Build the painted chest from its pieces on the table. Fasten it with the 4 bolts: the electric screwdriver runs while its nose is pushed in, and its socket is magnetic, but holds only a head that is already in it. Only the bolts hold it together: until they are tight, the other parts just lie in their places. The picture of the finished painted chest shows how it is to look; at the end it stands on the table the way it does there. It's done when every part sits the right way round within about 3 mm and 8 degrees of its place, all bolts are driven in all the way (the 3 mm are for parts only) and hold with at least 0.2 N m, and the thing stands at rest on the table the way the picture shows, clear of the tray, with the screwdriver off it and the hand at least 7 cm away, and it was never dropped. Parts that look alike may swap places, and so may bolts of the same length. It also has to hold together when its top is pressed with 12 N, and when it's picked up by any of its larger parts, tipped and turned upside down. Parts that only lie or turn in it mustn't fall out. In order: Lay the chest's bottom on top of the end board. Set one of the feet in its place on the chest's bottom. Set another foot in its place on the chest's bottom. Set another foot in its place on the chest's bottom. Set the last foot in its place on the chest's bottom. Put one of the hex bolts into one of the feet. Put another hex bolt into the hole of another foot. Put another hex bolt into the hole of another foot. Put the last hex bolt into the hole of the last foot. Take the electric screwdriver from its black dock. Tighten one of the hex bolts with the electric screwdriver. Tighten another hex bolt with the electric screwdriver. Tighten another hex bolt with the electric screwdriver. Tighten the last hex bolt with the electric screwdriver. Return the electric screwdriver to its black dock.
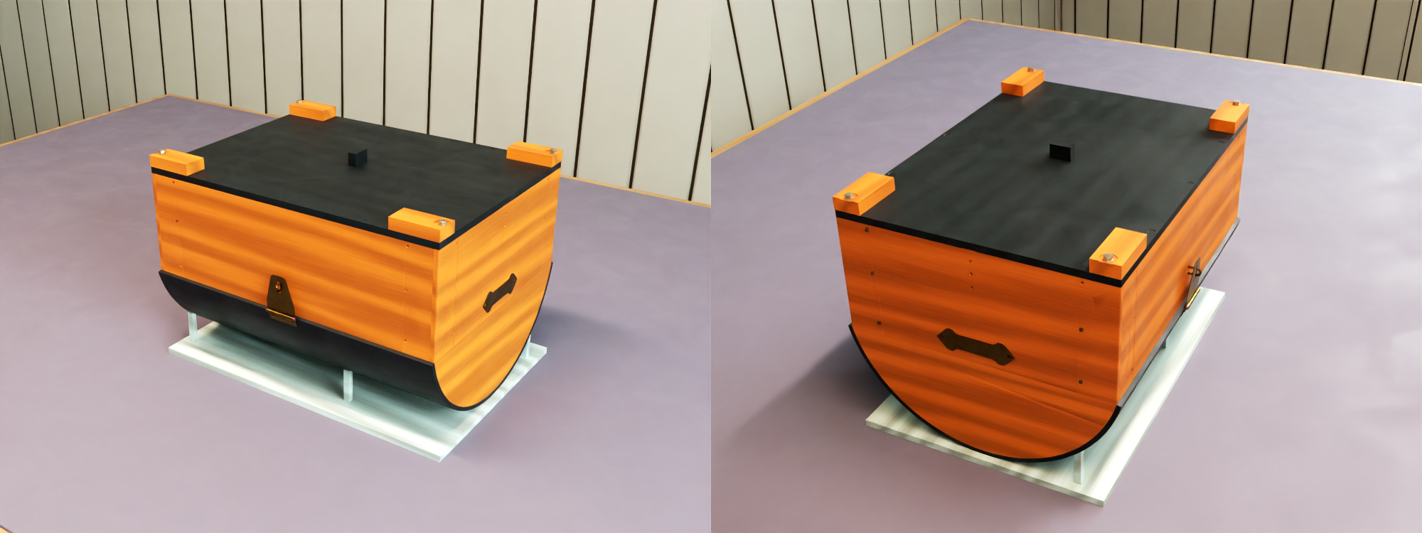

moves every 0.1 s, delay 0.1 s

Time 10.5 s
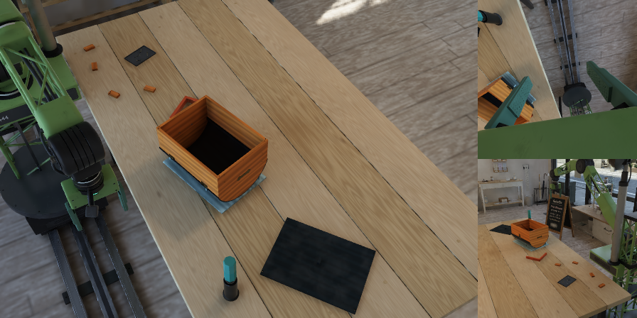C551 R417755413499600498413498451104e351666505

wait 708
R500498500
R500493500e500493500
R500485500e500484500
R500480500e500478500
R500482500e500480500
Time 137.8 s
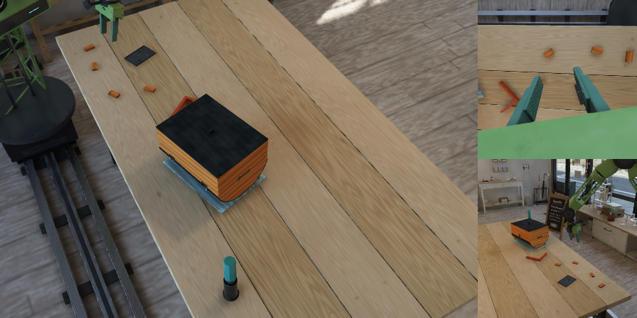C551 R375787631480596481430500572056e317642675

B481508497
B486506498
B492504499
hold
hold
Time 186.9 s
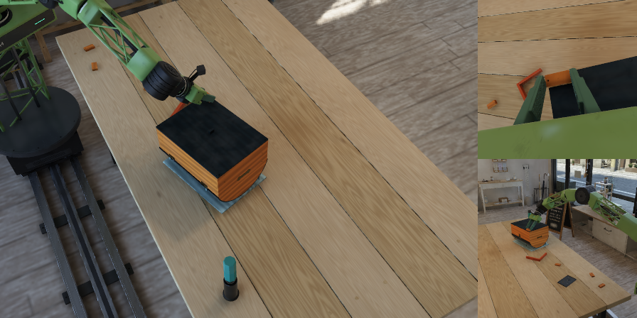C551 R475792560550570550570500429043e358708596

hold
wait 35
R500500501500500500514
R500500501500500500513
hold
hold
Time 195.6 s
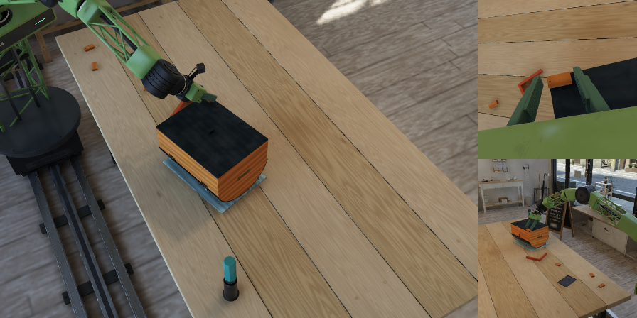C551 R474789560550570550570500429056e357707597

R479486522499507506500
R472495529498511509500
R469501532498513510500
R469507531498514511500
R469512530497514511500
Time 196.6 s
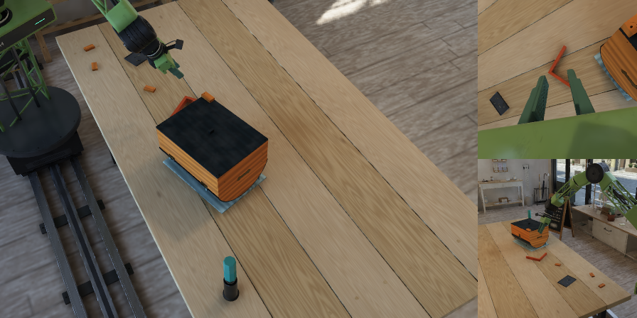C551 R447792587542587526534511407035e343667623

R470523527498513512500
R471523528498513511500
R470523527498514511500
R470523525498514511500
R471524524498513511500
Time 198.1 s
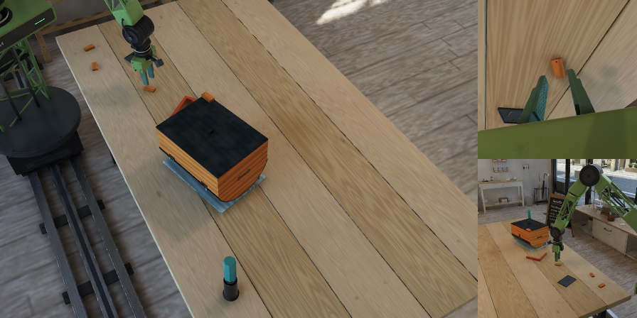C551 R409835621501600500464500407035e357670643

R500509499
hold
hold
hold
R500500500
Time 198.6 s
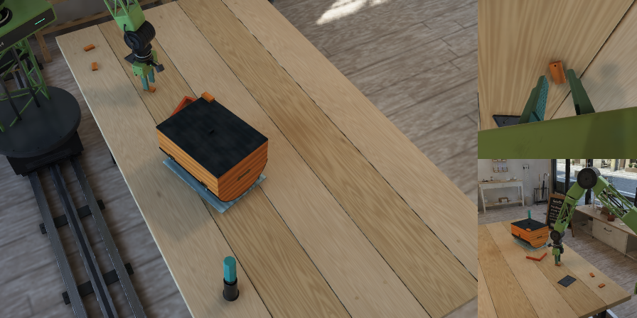C551 R409839621500600500463500407035e360673642

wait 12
R499504500
R499509500
R499511499
R500509500
R500507500
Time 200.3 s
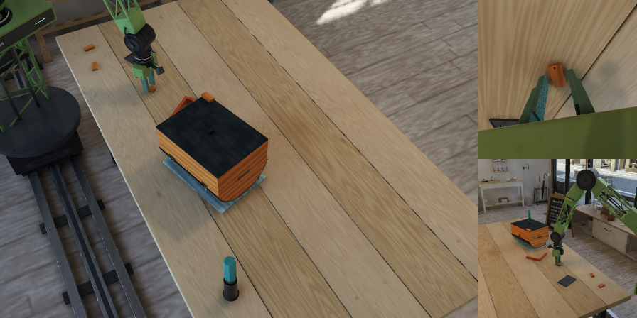C551 R409843620500600500463500407035e361675641

R500507500
R499505500
R500502500500500500465
hold
hold
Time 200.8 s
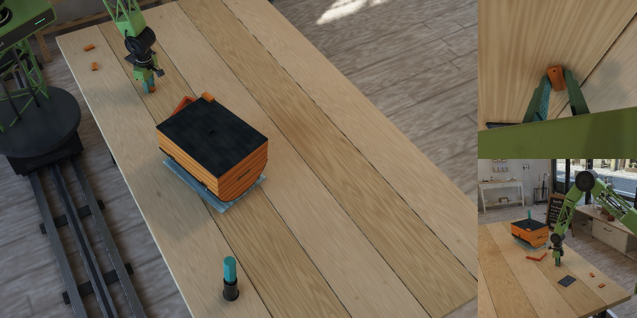C551 R409845621500600500463500407022e363677640

R500501500
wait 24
R500499500
R500495500
R500487500
R500476499500499500500
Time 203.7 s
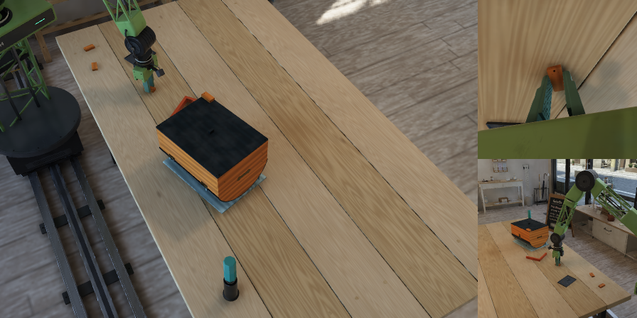C551 R409844621500600500463500407021e362676641

R498467499500497500500
R493459497500494500500
R486454495500491500500
R478453492500490500500
R472455492500490500500
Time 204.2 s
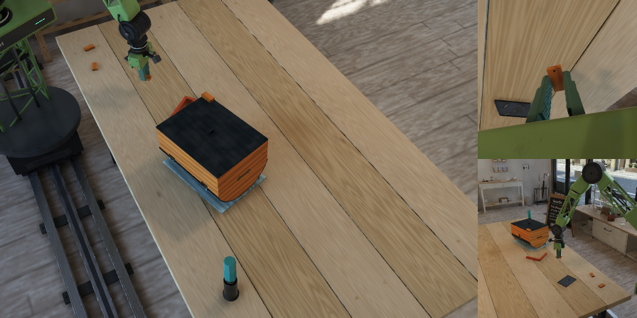C551 R406826619501600499471500404021e351663644

R470457491500490500500
R467458490500490501500
R465461489500490501500
R463465489500491501500
R466470490500492500500
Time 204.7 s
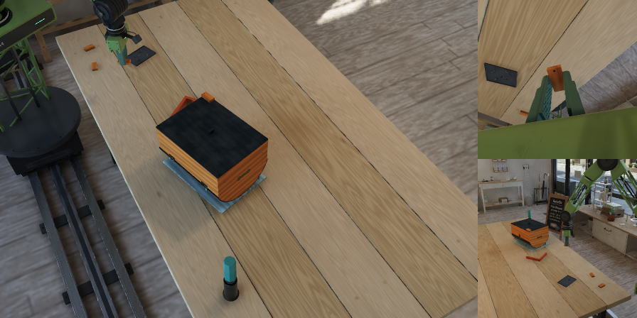C551 R389803614501600499489499401021e330645646

R471475492501493500500
R477480494500495501500
R481486495500497501500
R487491496
R493495497
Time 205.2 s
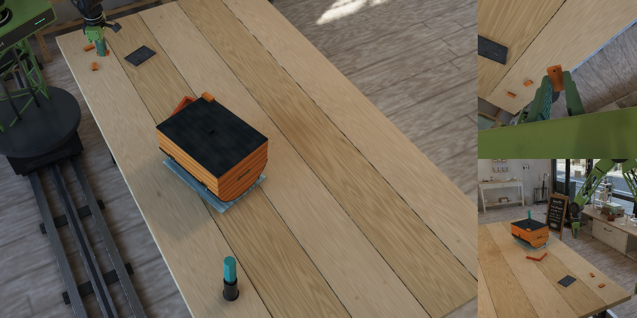C551 R375791610501600500500500400021e314635647

R498498499
hold
hold
hold
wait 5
B502499503
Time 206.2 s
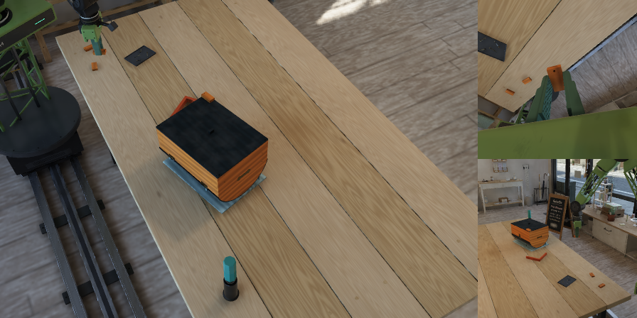C551 R373789609500600500500500400021e312634647

B507497507
B512494511
B517492515
B521490520
B526487525
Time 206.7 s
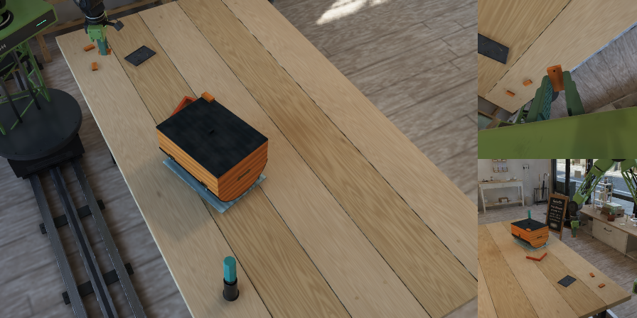C551 R379789609500600500504500400021e316634646

R499500499 B530485529
B534482533
B538478536
B542475539
B545472543
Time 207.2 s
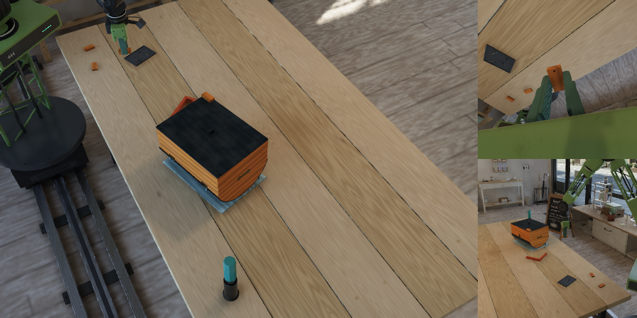C551 R398789610500600500516500401021e331634639

B547468546
B549464548
B551460551
B552456553
B552452554
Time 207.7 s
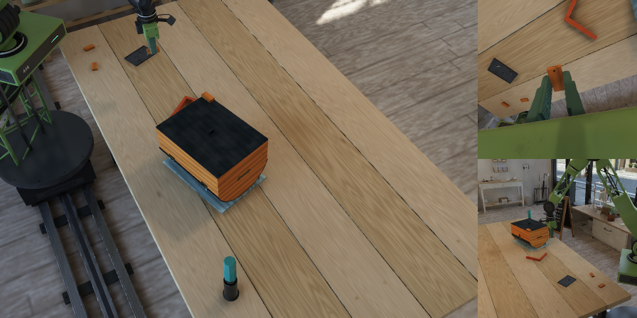C551 R424789612500600500533500406021e352634629

B552449555
B551446557
B549443558
B546440557
B544439557
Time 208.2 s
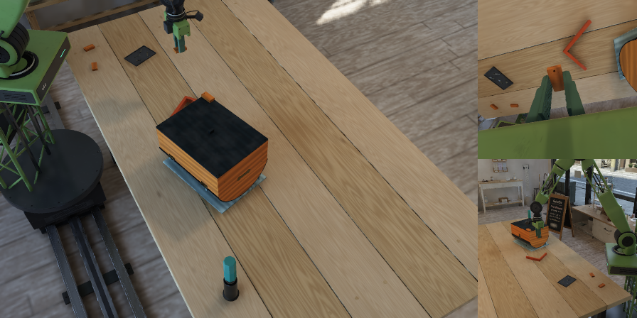C551 R447789613500600500552500415021e374634616

B541438557
B537437556
B534438554
B530439553
B526441551
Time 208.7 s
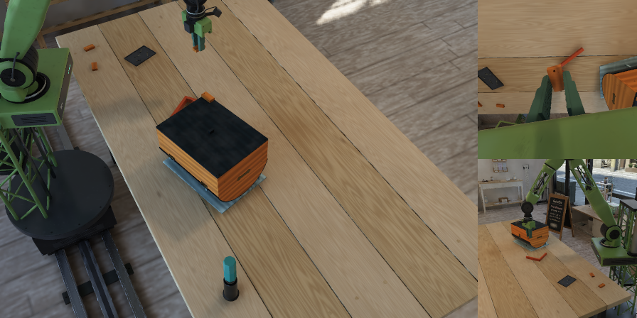C551 R464789615500600500568500427021e392634603

B522443549
B519446546
B516449543
B513453539
B510457536
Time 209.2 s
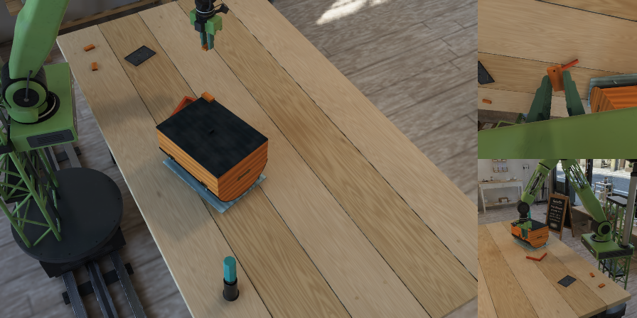C551 R470789617500600500580500440021e403634593

B508462533
B506467529
B504471525
B503476520
B503482516
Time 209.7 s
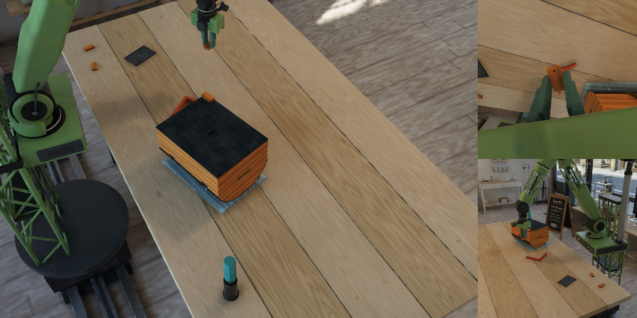C551 R472789619500600500586500449021e408634587

B502487512
B500492507
B500496503
B501497503
B501493507
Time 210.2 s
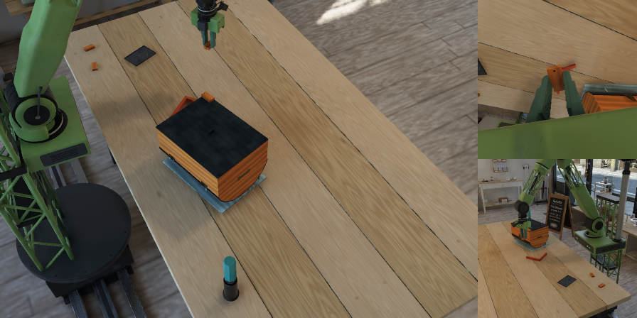C551 R472789619500600500588500452021e409634585

B501487511
B501481516
B501476521
B501471526
B501466530
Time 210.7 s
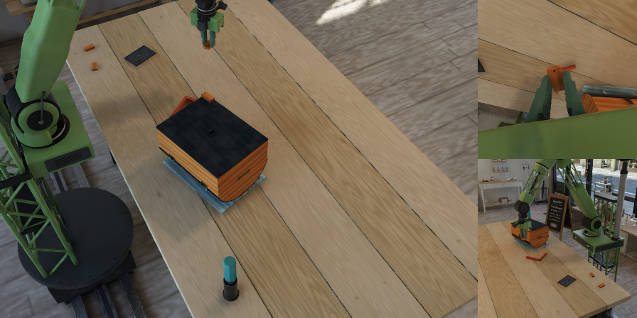C551 R471789620500600500590500457021e410634582

B501461534
B500456537
B498451541
B496447544
B495443547
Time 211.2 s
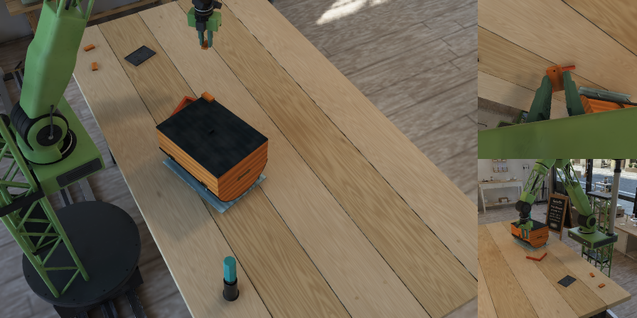C551 R468789619500600500595500469021e413634575

B492439550
B489436552
B487433554
B483431556
B479430558
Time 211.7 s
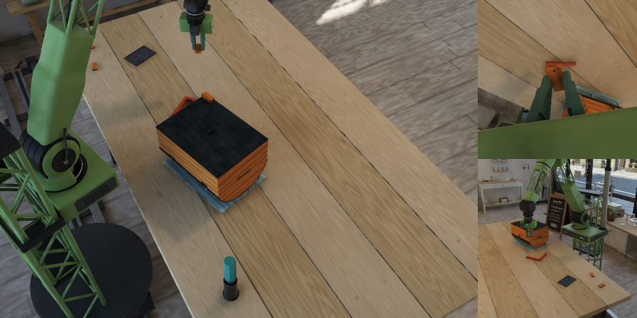C551 R461789613500600500599500488021e416634560

B476430558
B473430558
B470431559
B467432559
B465435558
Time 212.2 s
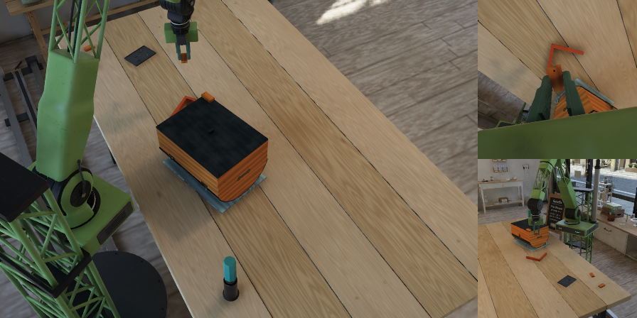C551 R448789599500600500600500510021e416634538

B463438557
B461442556
B460446554
B460450551
B461454549
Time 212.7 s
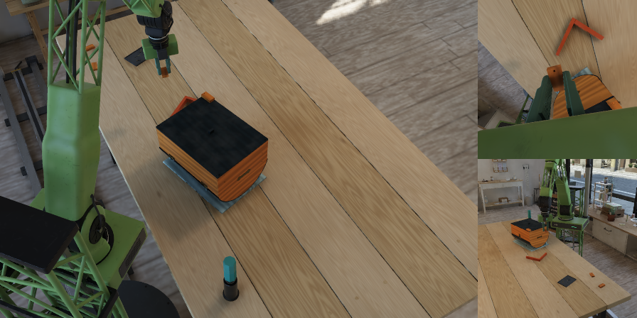C551 R432789579500600500595500530021e414634513

B462459547
B463464544
B466468540
B468471536
B471476532
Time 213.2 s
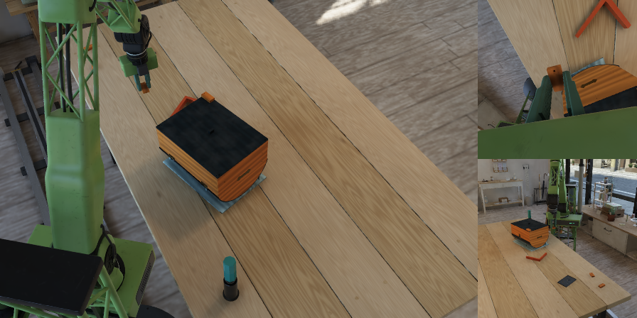C551 R418789560500600500589500545021e411634491

B474480529
B478484524
B482487520
B487490515
B491494511
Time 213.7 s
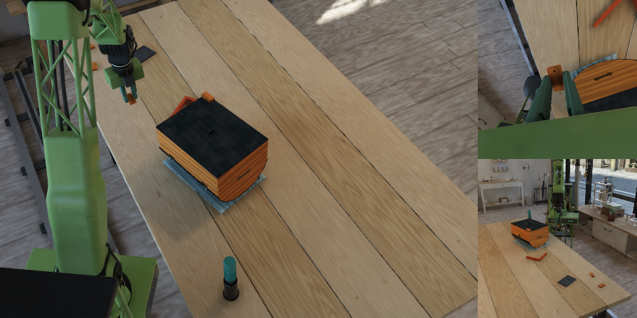C551 R409789548500600501585500553021e409634477

B494497506
hold
hold
hold
hold
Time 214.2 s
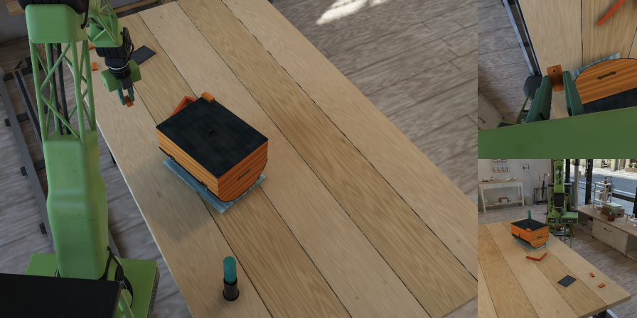C551 R407789546500600500584500555021e408634474

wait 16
R501500499
R504499496
R510498492500499500500
R517497487500497500500
R525497481500495500500
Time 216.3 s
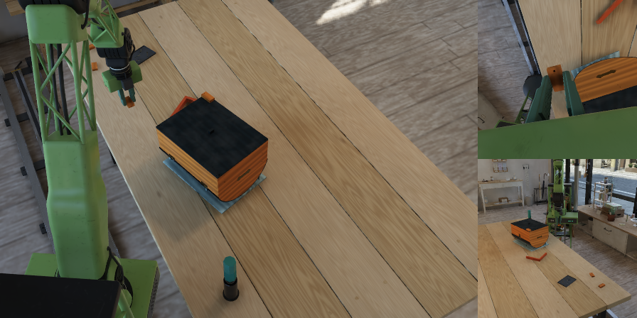C551 R409789544500600500583500555021e409634473

R532496475500494500500
R538497472500493500500
R539499472500493500500
R537503473499493499500
R532506475499493499500
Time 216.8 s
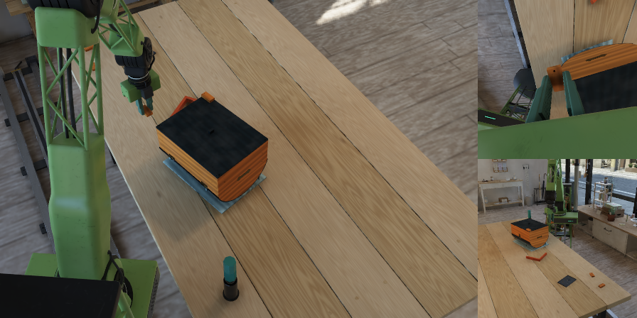C551 R426787531499600501577500564021e419629465

R526508481500495499500
R517512488500497500500
R509513494
R504511497
R501506499
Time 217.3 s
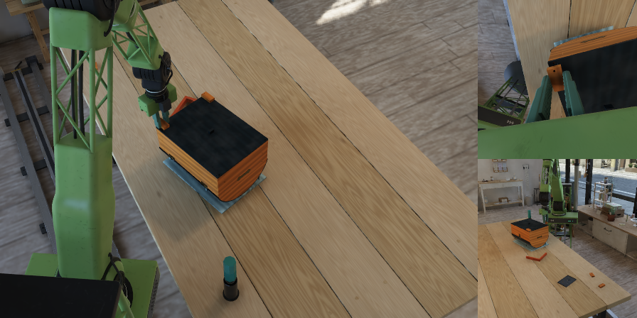C551 R438793523499600500571500570021e426630464

hold
hold
hold
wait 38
R499501501
R498503502
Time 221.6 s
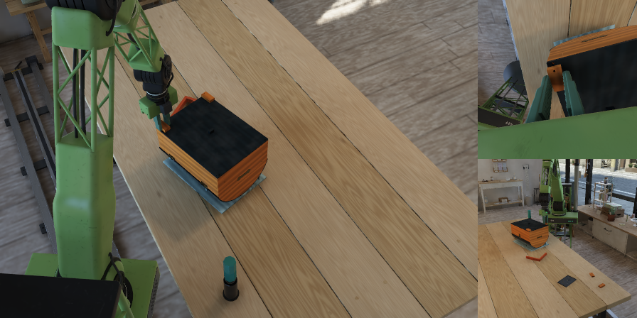C551 R438794522500600500571500570021e426630466

R497504503
R498504502
R499504500
R500504500
hold
